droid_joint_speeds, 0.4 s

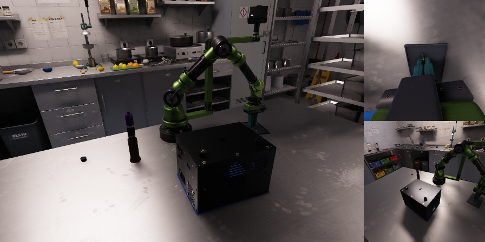R joints -54 39 27 103 -38 51 -92, 113 414 15, 0 0 -100, 13 99 0, 8. Camera 886 -369 524, -83 38 -42, 43 90 -3

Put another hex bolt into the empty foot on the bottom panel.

[0.01, -0.08, 0.00, -0.02, -0.01, 0.16, -0.06, 0.91]
